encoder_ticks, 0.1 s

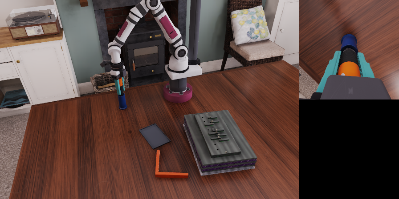R joints 87 22 120 -11 45 -150, 20 -335 875, 1 1 -100, 77 -64 0, 30. Camera 1127 -416 1604, -79 17 -59, 25 97 -5
3037,2294,3410,1919,2565,345,30

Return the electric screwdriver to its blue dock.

3038,2301,3413,1923,2551,347,0
